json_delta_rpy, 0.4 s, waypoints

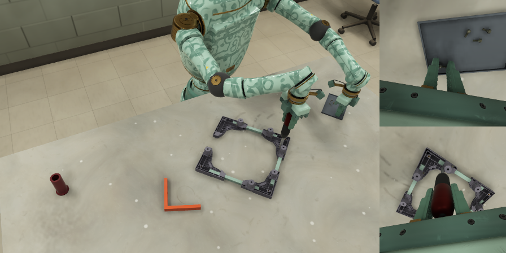R 626 -162 181, 0 -1 -100, 95 -31 1, 32. L 661 216 15, 0 0 -100, -5 100 0, 16. Base. Camera 1024 -966 1086, -51 42 -75, 63 78 0

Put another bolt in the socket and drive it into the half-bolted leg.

{"right": {"position": {"x": 0.4, "y": -0.2, "z": -2.7}, "rotation": {"roll": -0.1, "pitch": 0.2, "yaw": -0.1}, "grip": 0.00}, "left": {"position": {"x": 0.5, "y": 0.2, "z": -1.1}, "rotation": {"roll": 0.1, "pitch": -0.2, "yaw": 0.6}, "grip": 0.00}, "base": {"forward": 0.0, "left": 0.1, "turn_left": 0.0}}
